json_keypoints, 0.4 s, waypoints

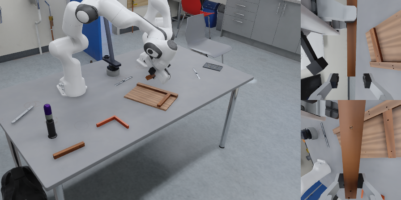R 476 -29 194, -50 0 -87, 87 2 -50, 22. L 447 78 204, 84 -24 -49, -50 -1 -86, 46. Camera 1582 -1088 986, -61 58 -54, 67 74 4
{"right": {"points": [535.4, -29.5, 298.1, 457.9, -29.5, 204.2, 494.1, -28.7, 183.5]}, "left": {"points": [346.2, 106.2, 262.8, 430.5, 77.5, 175.8, 463.9, 78.0, 233.2]}}

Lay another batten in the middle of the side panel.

{"right": {"points": [478.6, -28.0, 238.3, 449.7, -34.8, 121.6, 469.3, -30.3, 118.3]}, "left": {"points": [348.0, 137.3, 296.2, 421.8, 149.0, 196.7, 460.9, 160.4, 249.2]}}
